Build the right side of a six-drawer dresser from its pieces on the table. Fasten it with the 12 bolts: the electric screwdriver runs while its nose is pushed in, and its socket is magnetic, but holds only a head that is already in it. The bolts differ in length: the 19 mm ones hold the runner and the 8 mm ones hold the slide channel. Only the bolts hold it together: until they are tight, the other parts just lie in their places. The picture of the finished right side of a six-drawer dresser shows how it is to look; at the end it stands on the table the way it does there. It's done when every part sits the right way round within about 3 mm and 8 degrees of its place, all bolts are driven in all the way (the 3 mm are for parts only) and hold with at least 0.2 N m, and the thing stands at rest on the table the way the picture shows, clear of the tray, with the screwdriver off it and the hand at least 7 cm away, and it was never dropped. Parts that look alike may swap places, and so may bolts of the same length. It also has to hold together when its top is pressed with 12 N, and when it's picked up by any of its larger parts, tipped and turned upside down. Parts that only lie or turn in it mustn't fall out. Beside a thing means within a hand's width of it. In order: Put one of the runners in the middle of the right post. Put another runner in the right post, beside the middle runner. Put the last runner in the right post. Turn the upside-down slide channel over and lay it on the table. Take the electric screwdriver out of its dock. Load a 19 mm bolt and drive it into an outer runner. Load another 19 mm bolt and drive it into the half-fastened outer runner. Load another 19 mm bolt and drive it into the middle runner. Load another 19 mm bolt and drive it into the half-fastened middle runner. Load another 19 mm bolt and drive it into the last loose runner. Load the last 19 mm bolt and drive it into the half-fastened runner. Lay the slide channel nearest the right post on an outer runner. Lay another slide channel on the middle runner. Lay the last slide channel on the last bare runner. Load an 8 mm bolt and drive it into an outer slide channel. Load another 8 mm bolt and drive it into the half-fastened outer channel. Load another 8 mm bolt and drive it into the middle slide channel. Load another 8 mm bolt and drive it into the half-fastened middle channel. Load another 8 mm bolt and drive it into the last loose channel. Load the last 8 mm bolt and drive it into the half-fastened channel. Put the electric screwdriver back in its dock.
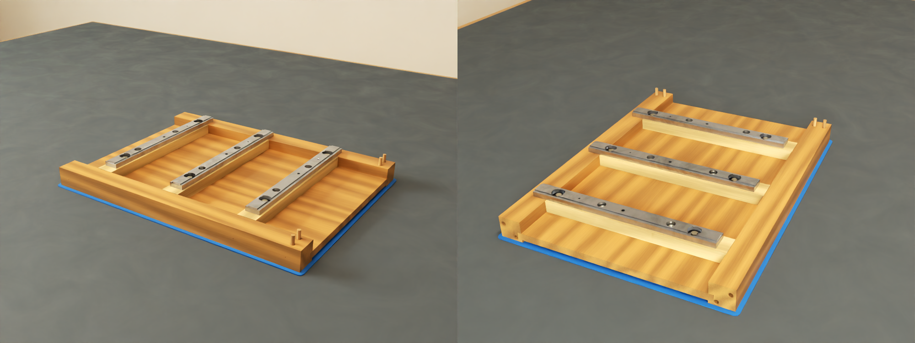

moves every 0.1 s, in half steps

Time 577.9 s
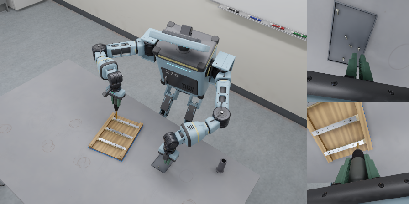C545 R463824566500600500411500546031e432776636 L545857483500600501585501448007e614786514

R500502502
hold
R500502500
hold
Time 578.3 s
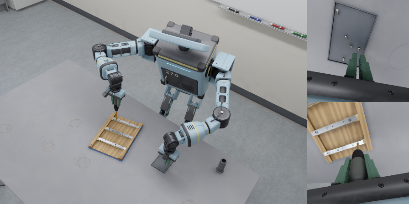C545 R463824566500600500411500546031e432776636 L545857483500600501585501448007e614786514

hold
hold
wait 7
L500502500
L500508500498502500500
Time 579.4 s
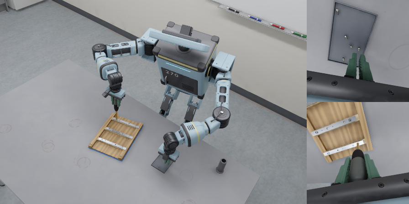C545 R463825566500600500411500546031e432776636 L545858483500600500585500448007e614786514

L500512500498504500500
L500512500500504500500
L500510500500504500500
R500500500 L500512500500504500500
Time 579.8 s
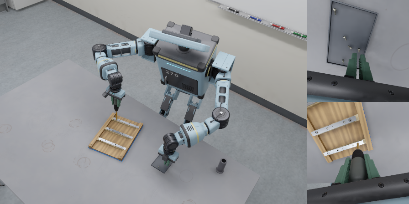C545 R463825566500600500411500546031e432776636 L545860483500600500583500445007e613787515

L500512500500504500500
L502512500
L502510498500502500500
R500500500 L500510498
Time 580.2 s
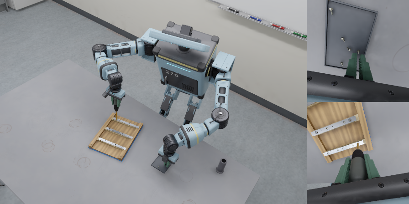C545 R463825566500600500411500546031e432776636 L545863483500600500582500443007e613789515

L498508500
R500502500
R500504500 L500502500
R500508500 L500502500
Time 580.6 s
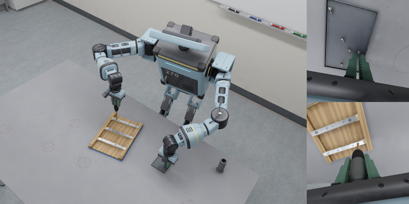C545 R463825566500600500411500546031e432776636 L545864483500600500582500443007e612789515

R500512500
L498502500
R500508500 L498504500
R500508500 L500504500
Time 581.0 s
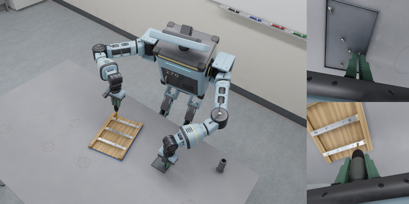C545 R463826566500600500411500546031e432777636 L545864483500600500582500443007e612790515

L500504500
R500508500 L500506500
hold
R500508500
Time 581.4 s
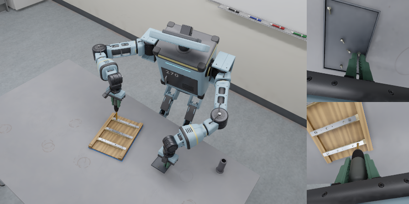C545 R463826566500600500411500546031e432777636 L545865483500600500582500443007e612790515

hold
R500510500
hold
hold
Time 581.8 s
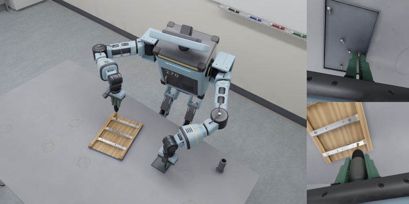C545 R463826566500600500411500546031e432777636 L545865483500600500582500443007e612790516

hold
hold
hold
hold
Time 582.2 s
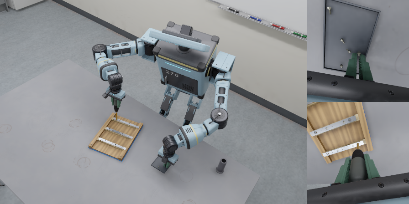C545 R463826566500600500411500546031e432777636 L545865483500600500582500443007e612790515

hold
R500508500
hold
hold
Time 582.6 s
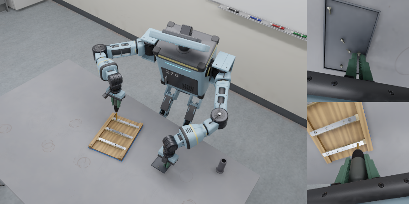C545 R463826566500600500411500546031e432777636 L545865483500600500582500443007e612790515

R500508500
hold
R500508500
hold
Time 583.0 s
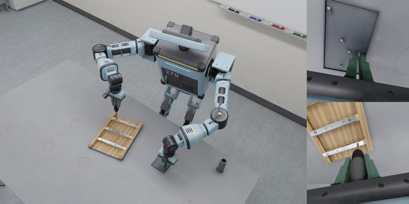C545 R463827566500600500411500546031e432777636 L545865483500600500582500443007e612790515

R500510500
hold
hold
hold
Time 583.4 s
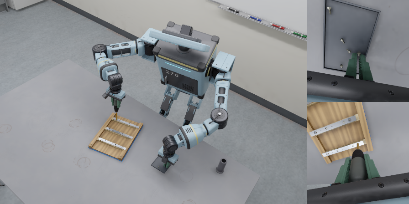C545 R463827566500600500411500546031e432777636 L545865483500600500582500443007e612790515

hold
hold
R500506500
R500502500
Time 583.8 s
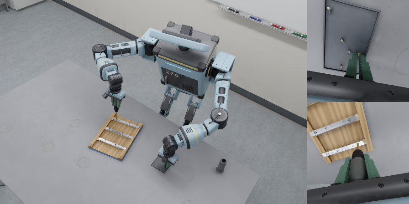C545 R463826566500600500411500546031e432777636 L545865483500600500582500443007e612790515

R500500500e500492500
R500500500
L500502500
R500504500
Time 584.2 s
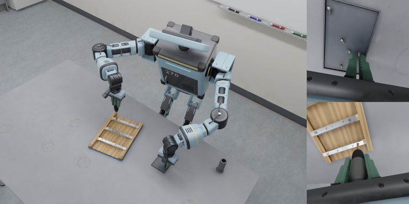C545 R463826566500600500411500546031e432776636 L545865483500600500582500443007e612790516

hold
hold
hold
hold
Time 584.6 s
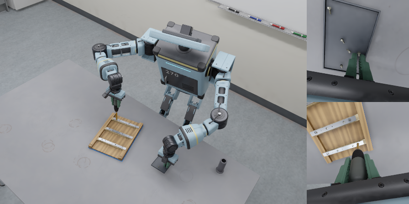C545 R463826566500600500411500546031e432776636 L545865483500600500582500443007e612790516

hold
hold
hold
hold
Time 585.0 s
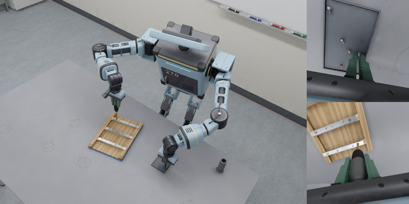C545 R463826566500600500411500546031e432776636 L545865483500600500582500443007e612790516

hold
hold
hold
hold
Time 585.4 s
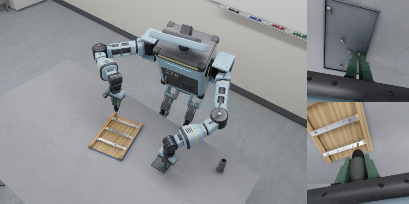C545 R463826566500600500411500546031e432776636 L545865483500600500582500443007e612790516

hold
hold
hold
hold
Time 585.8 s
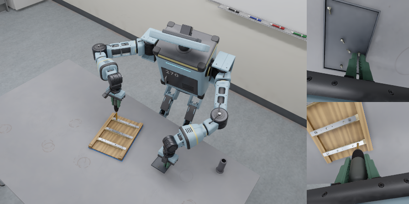C545 R463826566500600500411500546031e432776636 L545865483500600500582500443007e612790516

hold
hold
hold
hold
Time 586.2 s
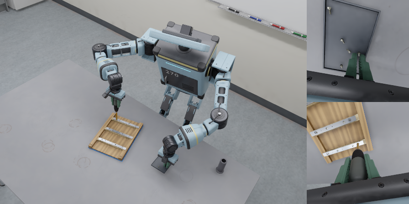C545 R463826566500600500411500546031e432776636 L545865483500600500582500443007e612790516

hold
hold
hold
hold
